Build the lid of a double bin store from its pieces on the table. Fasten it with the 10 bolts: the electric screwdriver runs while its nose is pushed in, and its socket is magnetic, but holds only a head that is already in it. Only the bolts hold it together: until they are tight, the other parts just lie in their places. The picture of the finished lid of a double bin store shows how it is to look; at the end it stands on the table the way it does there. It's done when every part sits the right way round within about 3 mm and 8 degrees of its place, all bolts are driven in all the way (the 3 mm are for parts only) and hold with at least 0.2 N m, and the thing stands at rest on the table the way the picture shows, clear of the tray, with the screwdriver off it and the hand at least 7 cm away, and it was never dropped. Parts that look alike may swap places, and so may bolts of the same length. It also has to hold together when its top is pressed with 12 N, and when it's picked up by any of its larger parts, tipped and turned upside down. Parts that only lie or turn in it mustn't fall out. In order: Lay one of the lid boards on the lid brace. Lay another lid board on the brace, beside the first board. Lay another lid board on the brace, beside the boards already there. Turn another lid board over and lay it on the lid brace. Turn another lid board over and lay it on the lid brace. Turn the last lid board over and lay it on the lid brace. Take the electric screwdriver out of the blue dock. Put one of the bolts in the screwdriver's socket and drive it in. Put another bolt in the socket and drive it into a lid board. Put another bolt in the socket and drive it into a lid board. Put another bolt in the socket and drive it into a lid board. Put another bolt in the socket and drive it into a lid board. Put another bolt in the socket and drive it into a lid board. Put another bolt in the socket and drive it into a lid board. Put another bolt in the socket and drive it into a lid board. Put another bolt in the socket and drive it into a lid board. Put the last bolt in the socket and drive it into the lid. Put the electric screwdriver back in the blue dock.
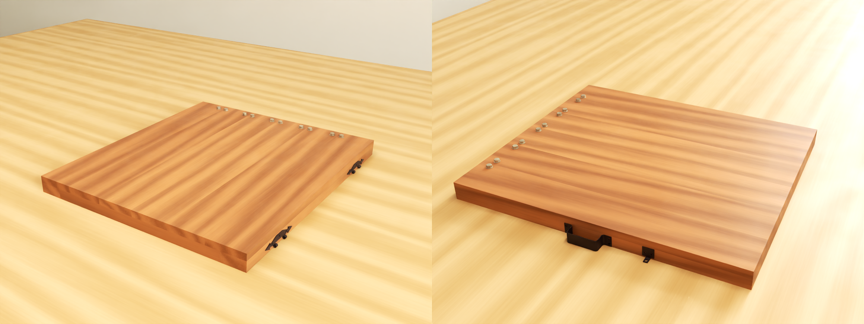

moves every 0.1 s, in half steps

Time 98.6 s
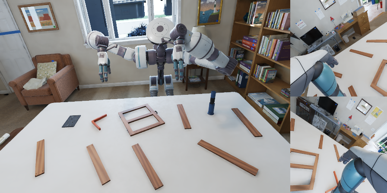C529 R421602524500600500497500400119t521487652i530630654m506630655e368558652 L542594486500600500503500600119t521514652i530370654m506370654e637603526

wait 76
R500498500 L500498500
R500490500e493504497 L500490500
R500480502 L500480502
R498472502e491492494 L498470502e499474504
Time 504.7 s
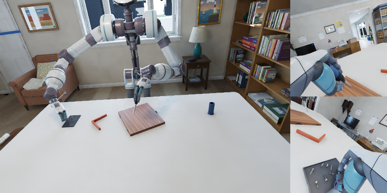C529 R327683504514599491554485417000t524544634i527573636m509555593e303587631 L473644501467587464506540592021t522463653i533421655m509423654e570642623

R509504506500502500500
R508504507
R509504506500502500500
R509504506
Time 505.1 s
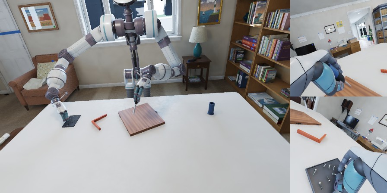C529 R329684506514599491553485416000t524544634i527573636m509555593e303586632 L473644501467587464506540592021t522463653i533421655m509423654e570642623

R510504508500502500500
R508506507500504500500
R503508503
R500510500500500500500
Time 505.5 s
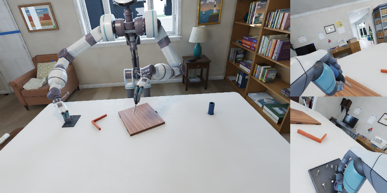C529 R330686507513599491551485415000t524544634i527573636m509555593e302586633 L473644501467587464506540592021t522463653i533421655m509423654e570642623

R500512498
R500512500
R500510500
R500508500
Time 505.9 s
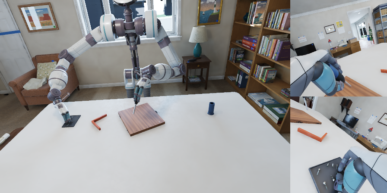C529 R330688507513599491551485415000t524544633i527573636m509555593e303588632 L473644501467587464506540592021t522463653i533421655m509423654e570642623

R500500502
R498498502
hold
hold
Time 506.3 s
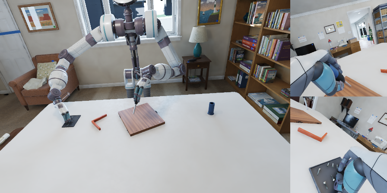C529 R330688507513599491551486415000t525544633i527573636m509555593e303588632 L473644501467587464506540592021t522463653i533421655m509423654e570642623

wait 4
R500504500
R500506500t500503500i500497500
R500506500t499505500i500495500
Rt499505500i500495500
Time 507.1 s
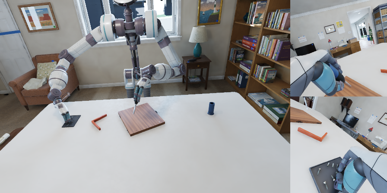C529 R330688507513599491551486415000t525547633i527571636m509555593e304588632 L473644501467587464506540592021t522463653i533421655m509423654e570642623

Rt499504500i500495500
Rt500503501i501496500
Rt500500499i500498499m500500499
R500504500t500503498i501495497m500500496
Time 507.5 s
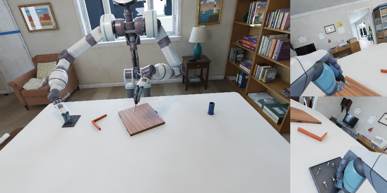C529 R330688507513599491551485415000t524550633i528567636m509555593e304588632 L473644501467587464506540592021t522463653i533421655m509423654e570642623

Rt500504497i501494496
R500500500m500500496
R500494500t500502500i500498499m500500496
R500486500m500500496
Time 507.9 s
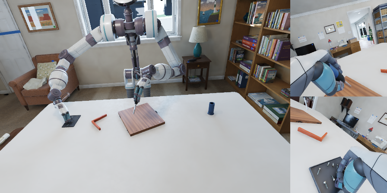C529 R330688507513599491551486415000t524550632i528566635m509555587e303588632 L473644501467587465506539592021t522463653i533421655m509423654e570642623

R500478500t501502499m500500496
R500478500i501497499m500500498
Rt501503498i501497498
Rt501504498i501496498m500500499
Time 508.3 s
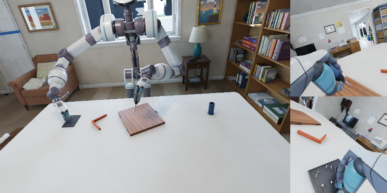C529 R330684507513599491551485415000t524550633i528565635m509555584e302585633 L473644501467587464506540592021t522463653i533421655m509423654e570642623

R500500500m500500498
Rt501505498m500500497
Rt501506497i501495497m500501497
hold
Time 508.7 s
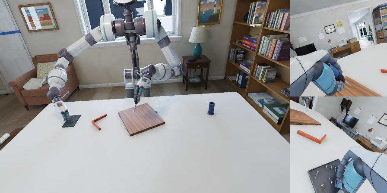C529 R330684507513599491551485415000t524550633i528565635m509555581e302585633 L473644501467587464506540592021t522463653i533421655m509423654e570642623

R502498500m500501498
R508494498i500495498
R519490494502500498500
R531486491505500495500t501505497
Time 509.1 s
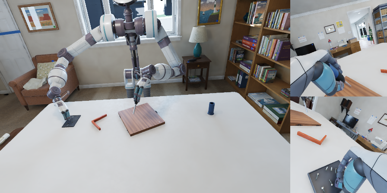C529 R332683506514599492551485415000t524550633i528565635m509556579e302585632 L473644501467587464506540592021t522463653i533421655m509423654e570642623

R547484488508500490500
R562480485510500488500
R574482482511500485500
R577484480511500483500e512520469
